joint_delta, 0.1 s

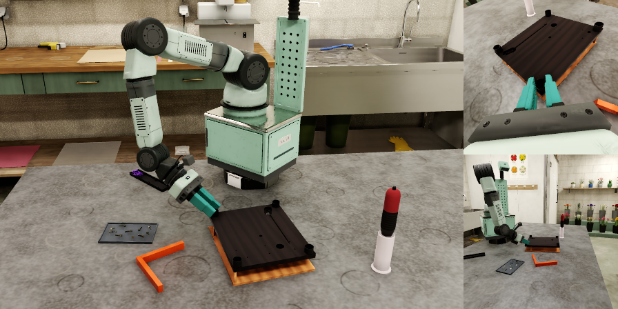R joints 17 63 14 117 59 45 8, 336 117 70, -21 80 -56, 97 26 0, 21. Camera 1141 840 712, -71 -58 -40, -63 78 0

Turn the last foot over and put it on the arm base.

R499502500500502495499479
